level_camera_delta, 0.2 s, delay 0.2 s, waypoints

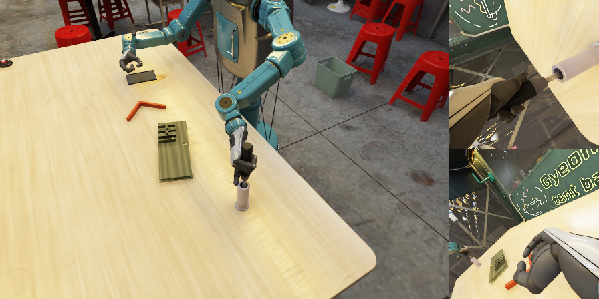R -398 704 1226, 75 20 -63, -65 3 -76, 4, tips 18 33 106, 18 60 108, 6 44 74. L 110 637 546, 80 39 -46, 50 -3 86, 0, tips 67 -96 78, 21 -31 71, 5 -29 60. Base. Camera 833, 0 71 71, 100 -1 0

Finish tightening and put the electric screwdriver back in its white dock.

R500500500501500501500t500500500i500499500m500500499 L499523501500501500500t498500502i500500493m500494498 B500500500
